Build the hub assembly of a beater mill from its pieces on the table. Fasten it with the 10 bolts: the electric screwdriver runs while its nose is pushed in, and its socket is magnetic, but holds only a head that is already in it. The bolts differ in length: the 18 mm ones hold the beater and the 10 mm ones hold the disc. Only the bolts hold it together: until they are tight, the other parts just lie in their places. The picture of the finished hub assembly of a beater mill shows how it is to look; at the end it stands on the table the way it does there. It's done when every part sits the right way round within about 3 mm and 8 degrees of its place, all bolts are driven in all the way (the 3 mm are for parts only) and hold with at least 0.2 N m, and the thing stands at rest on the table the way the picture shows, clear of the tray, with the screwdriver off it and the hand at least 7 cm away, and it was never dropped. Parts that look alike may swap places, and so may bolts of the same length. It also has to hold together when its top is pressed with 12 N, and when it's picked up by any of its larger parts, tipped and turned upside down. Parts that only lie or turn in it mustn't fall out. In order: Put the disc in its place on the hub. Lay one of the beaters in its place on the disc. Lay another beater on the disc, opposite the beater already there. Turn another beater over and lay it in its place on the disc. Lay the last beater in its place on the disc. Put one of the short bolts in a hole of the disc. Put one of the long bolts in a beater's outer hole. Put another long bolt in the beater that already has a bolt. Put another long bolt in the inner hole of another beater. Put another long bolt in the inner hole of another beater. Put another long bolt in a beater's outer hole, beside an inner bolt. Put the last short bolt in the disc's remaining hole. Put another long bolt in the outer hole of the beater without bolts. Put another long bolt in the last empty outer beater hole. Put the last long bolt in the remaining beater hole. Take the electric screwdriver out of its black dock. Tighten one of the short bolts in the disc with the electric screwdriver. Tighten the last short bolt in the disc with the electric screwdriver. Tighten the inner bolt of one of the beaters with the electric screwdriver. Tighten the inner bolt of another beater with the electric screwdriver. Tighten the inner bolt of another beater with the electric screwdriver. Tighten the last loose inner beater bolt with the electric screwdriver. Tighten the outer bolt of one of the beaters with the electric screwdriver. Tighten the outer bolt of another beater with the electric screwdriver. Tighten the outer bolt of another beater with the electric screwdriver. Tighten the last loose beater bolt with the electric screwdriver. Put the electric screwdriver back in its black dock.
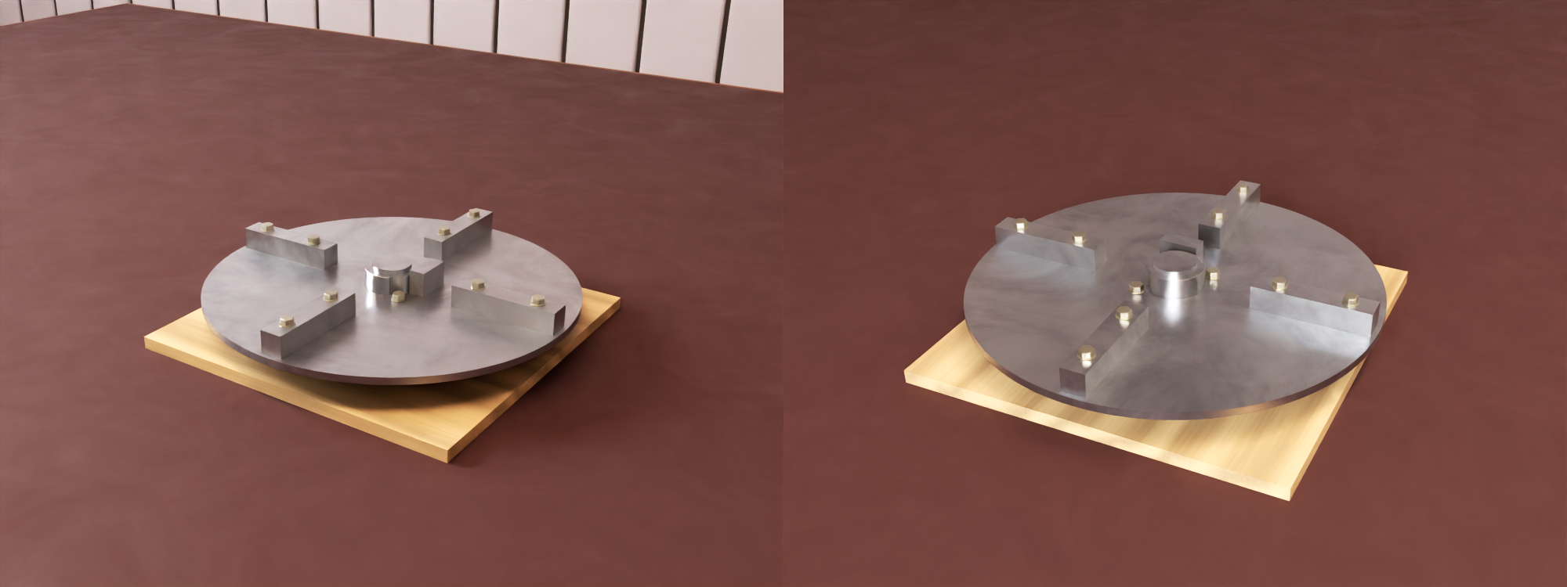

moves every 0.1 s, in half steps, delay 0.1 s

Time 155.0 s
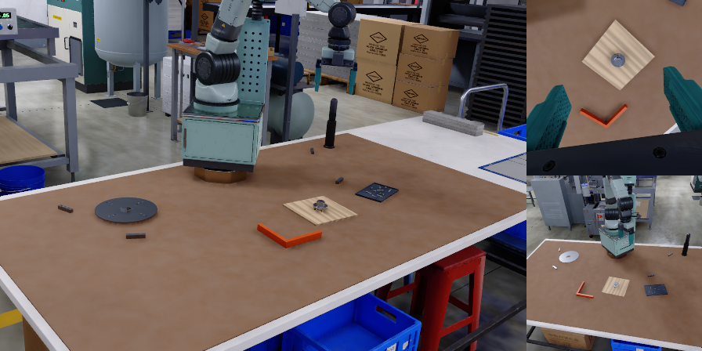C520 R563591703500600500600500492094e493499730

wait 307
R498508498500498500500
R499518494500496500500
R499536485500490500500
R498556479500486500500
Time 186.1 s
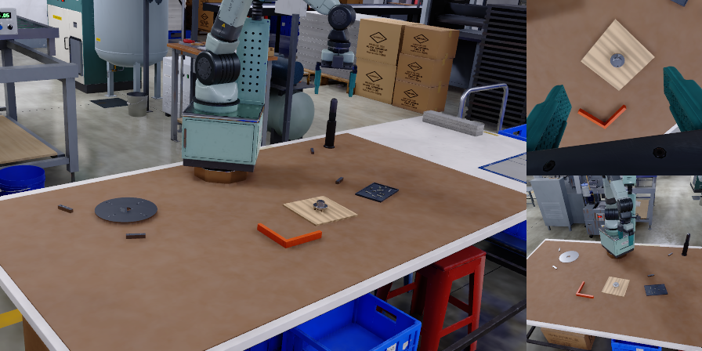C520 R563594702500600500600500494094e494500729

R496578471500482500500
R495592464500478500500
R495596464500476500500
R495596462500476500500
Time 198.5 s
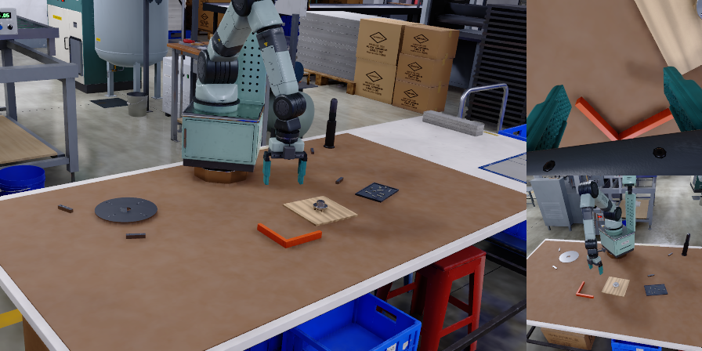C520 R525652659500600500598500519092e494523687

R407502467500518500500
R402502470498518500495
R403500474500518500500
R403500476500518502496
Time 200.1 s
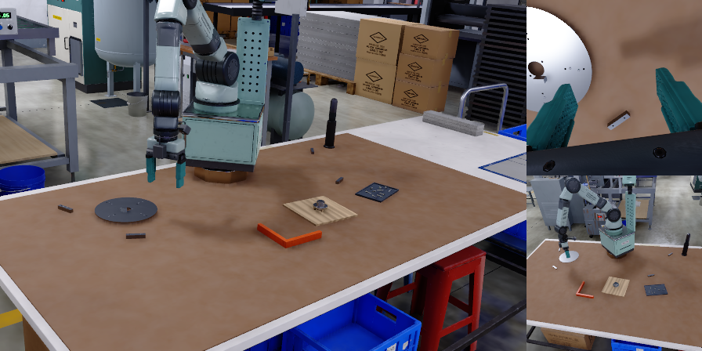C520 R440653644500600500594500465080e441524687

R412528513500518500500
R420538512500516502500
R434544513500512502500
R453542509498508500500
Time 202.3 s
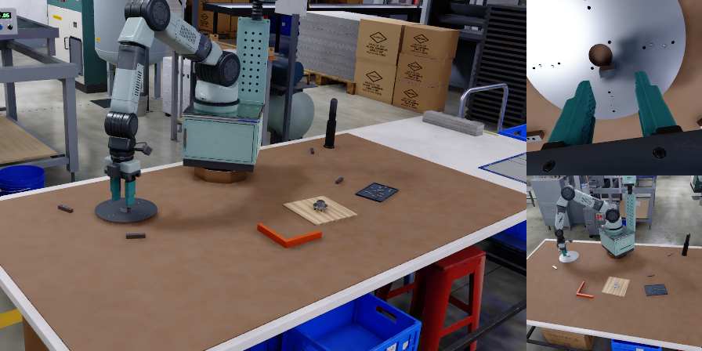C520 R411672649500600500586499449034e422541685

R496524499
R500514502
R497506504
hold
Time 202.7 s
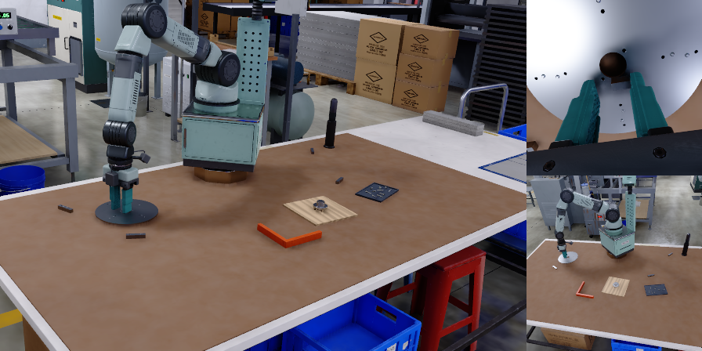C520 R410677648501600499586499449033e420545683

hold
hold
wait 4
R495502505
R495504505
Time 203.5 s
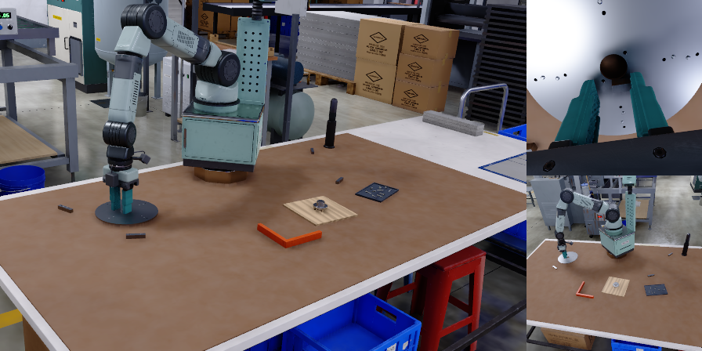C520 R410678648501600499586499449033e420545683

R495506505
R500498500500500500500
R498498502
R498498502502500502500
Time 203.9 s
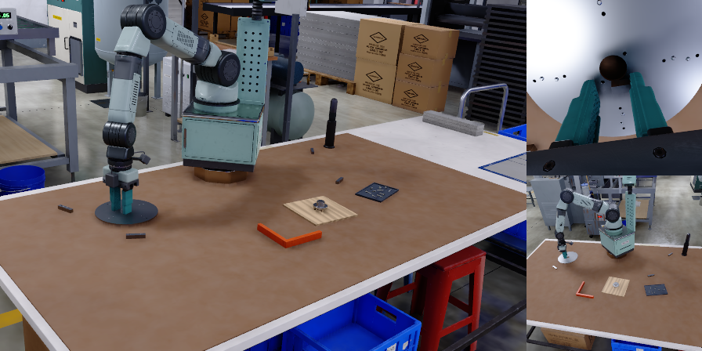C520 R410678648501600499586498449032e420546683

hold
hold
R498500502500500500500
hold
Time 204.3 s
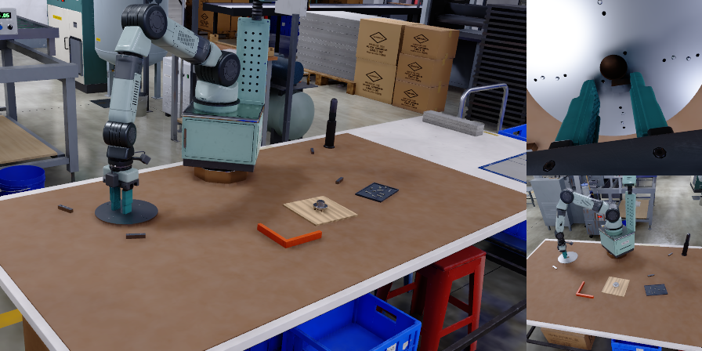C520 R410678648500600499586499449033e420545683

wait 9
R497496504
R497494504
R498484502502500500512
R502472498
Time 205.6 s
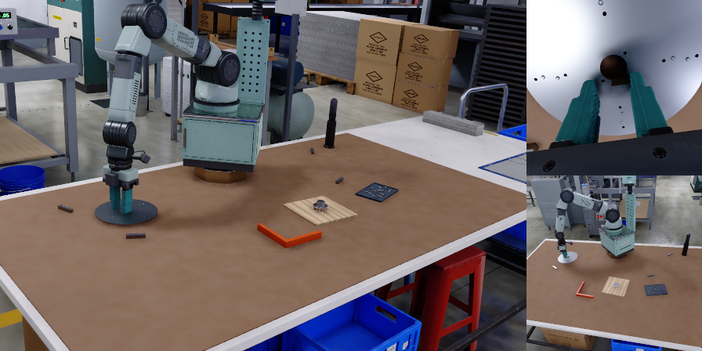C520 R410677648501600499586499449033e420545683

R509460494502500502532
R518456489
R519458487502500500524
R516470489
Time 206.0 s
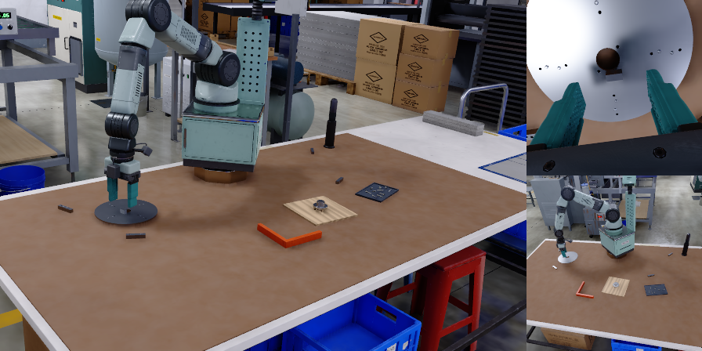C520 R412670647500600500586500449064e424539684

R512482492
R507494495
hold
hold
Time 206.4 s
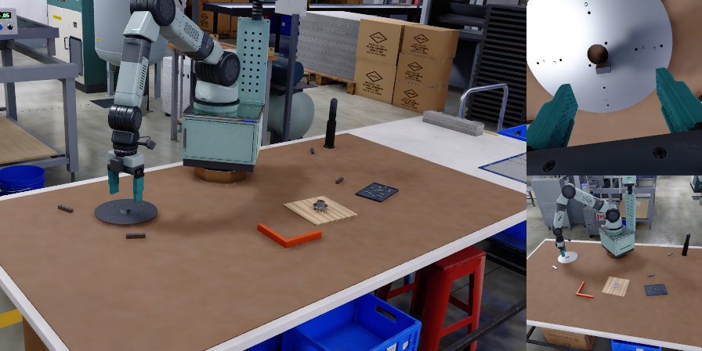C520 R414665646500600501586501449080e426536685

hold
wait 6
R500502500500500500491
R498508500
R492514500500502500468
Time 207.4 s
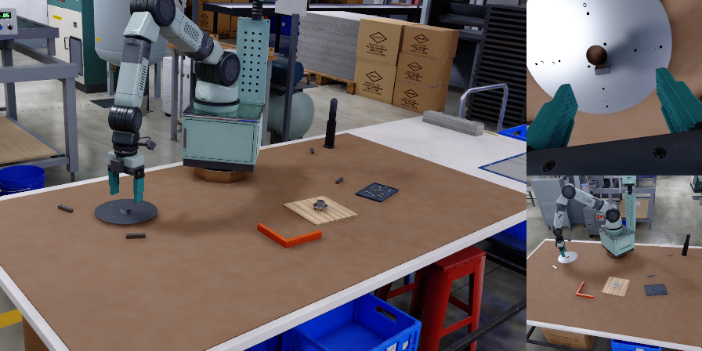C520 R414666646500600501586501449077e426536685

R485526501500504500500
R480538500500506500475
R482542500500506500500
R485540501
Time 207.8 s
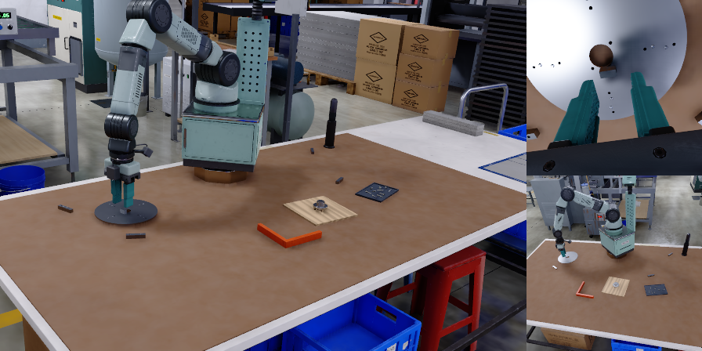C520 R411672645500600501584501446032e424541683

R494528501
R498516500
R500506500
hold
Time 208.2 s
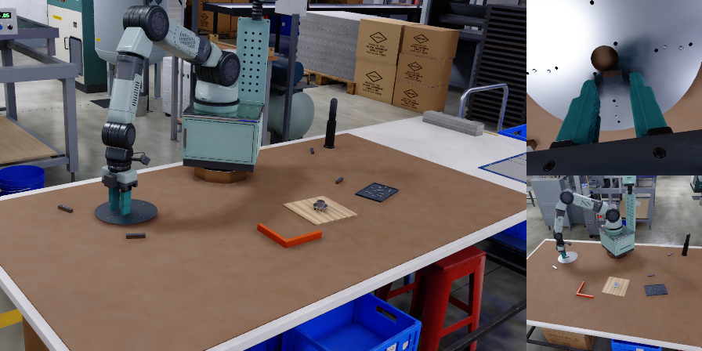C520 R410677646500600501584500446032e422546681

hold
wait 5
R502502498
R502504498
R500504500
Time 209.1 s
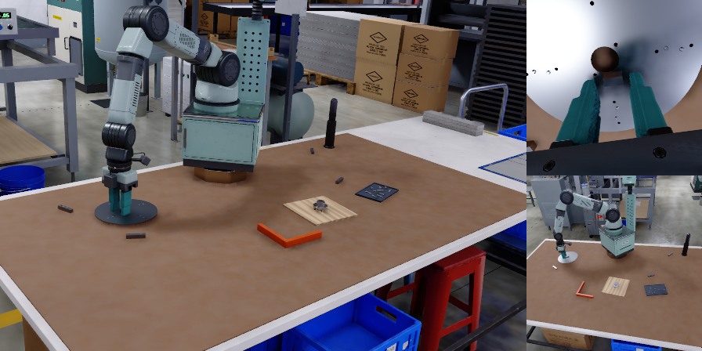C520 R410678646500600501584501446032e422547681

hold
R500502500
R500504500
R500504500
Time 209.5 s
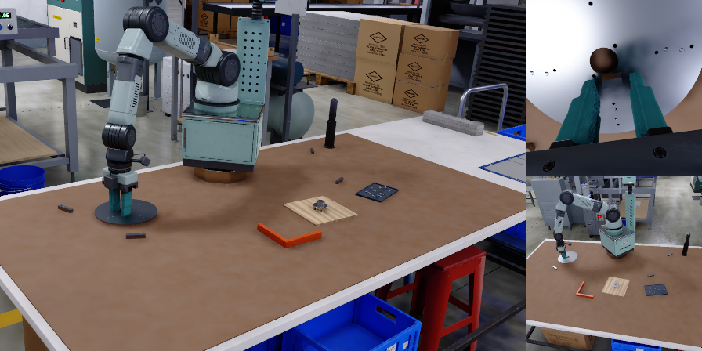C520 R410678646500600501584501446032e422547680

R500502500
R500502500
R502502500
R502502500
R500500500
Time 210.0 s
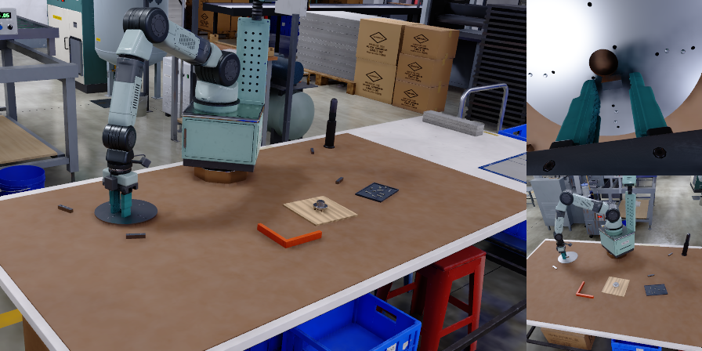C520 R410679646500600501584501446032e422548680

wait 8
R500500500500500500468
hold
hold
hold
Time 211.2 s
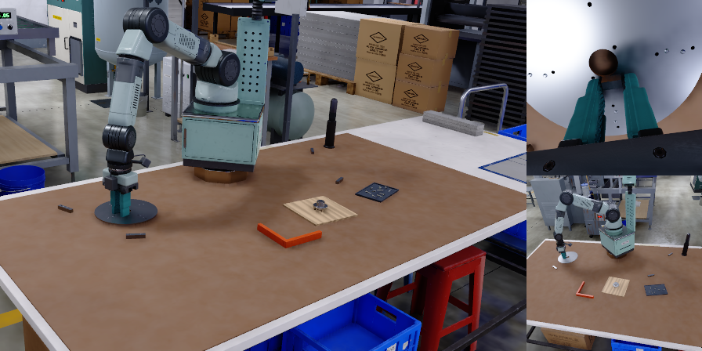C520 R410679646500600501584500446017e422548680

hold
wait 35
R500494500
R502486498
R513470497500498500500
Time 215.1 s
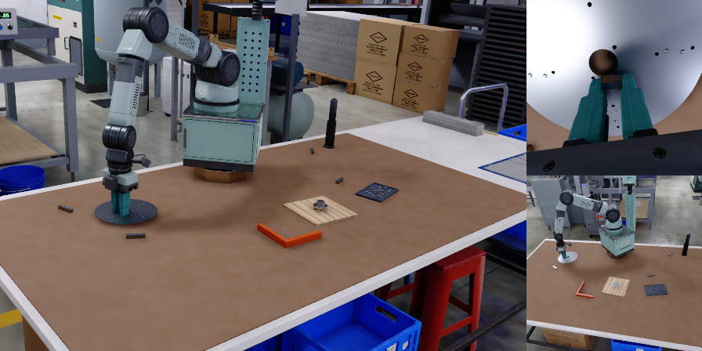C520 R410679646500600500584500446018e422547680

R526456495500494500500
R545440489500490500500
R562436486500486500500
R579446483500484500500
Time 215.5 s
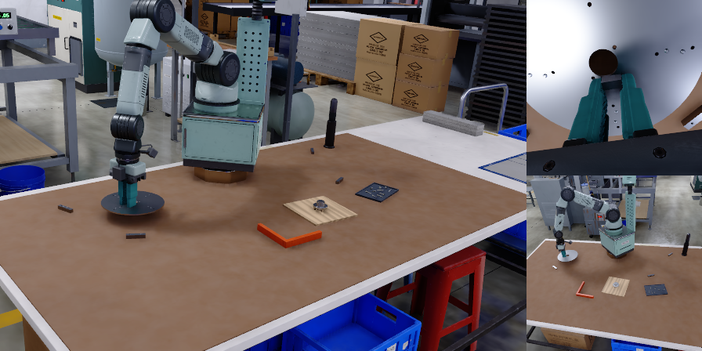C520 R417669644499600499587500451018e427540682

R589460485500482500500
R599472485500480500500
R603484486500478500500
R611492488500476500500
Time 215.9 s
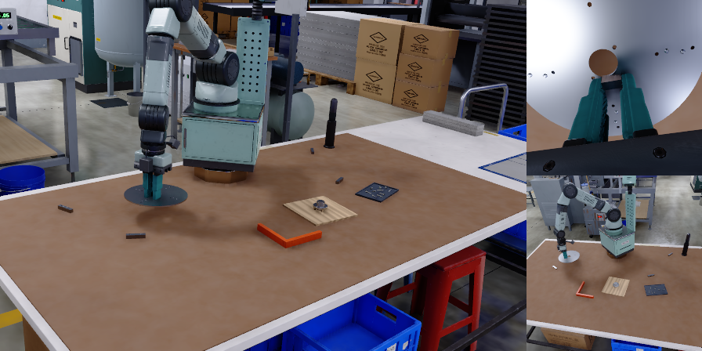C520 R437662641499600498593500463018e439532681

R606496493500478500500
R607496497498478500500
R606496499498478500500
R609496504500478500500
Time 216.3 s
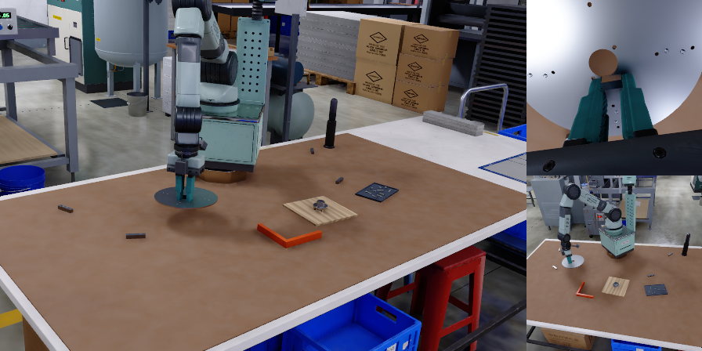C520 R460662639499600496598500480018e454530678

R607496507500478500500
R605496513500478500500
R607496516498478500500
R605494517498478500500
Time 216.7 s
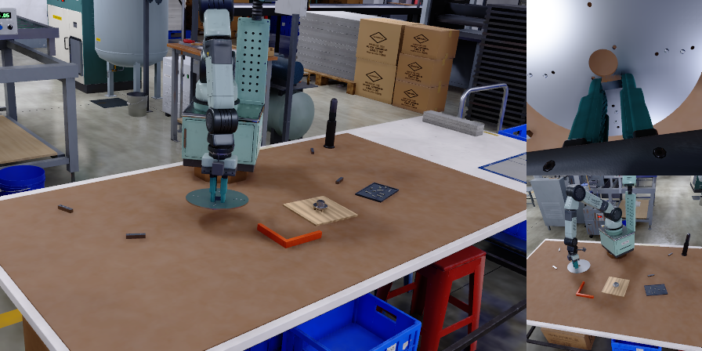C520 R483662641500600494600500496018e471529677

R604494519500478500500
R605496523500478500500
R603496527498478500500
R602496533498478500500
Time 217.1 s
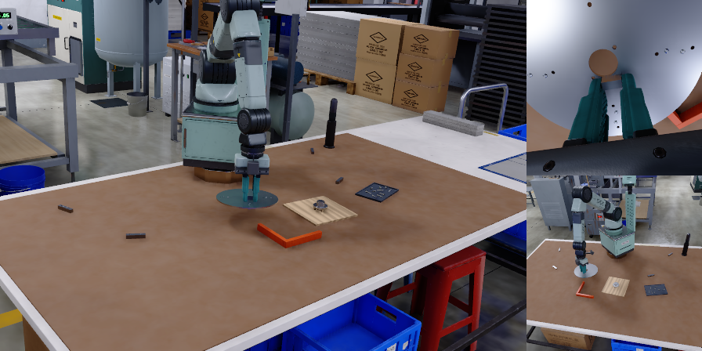C520 R506662646501600492599500512018e487529679

R603494535500478500500
R602494539500478500500
R600494541498478500500
R597496544498478500500e559504530
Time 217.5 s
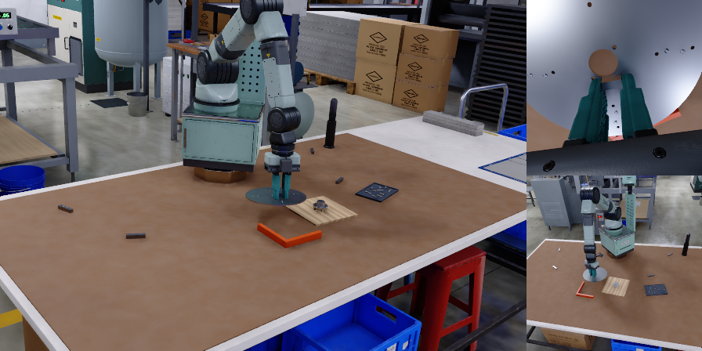C520 R528662654503600491596500529018e502529685

R598496548500478500500
R596498552500478500500
R593500554498478498500
R583506552498480498500
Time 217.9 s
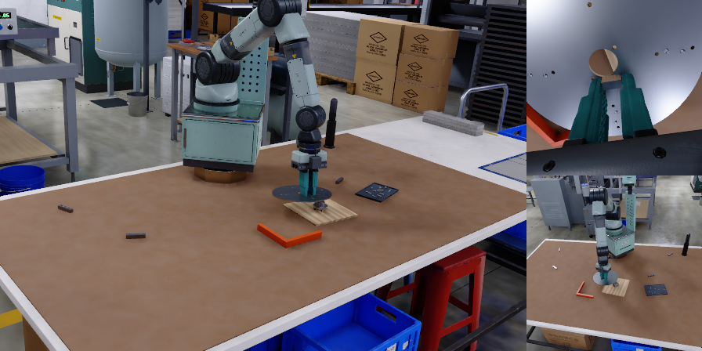C520 R549662664505599490590500544018e516530692

R572514545500482500500
R550520535500486500500
R534522523500490500500
R516518511
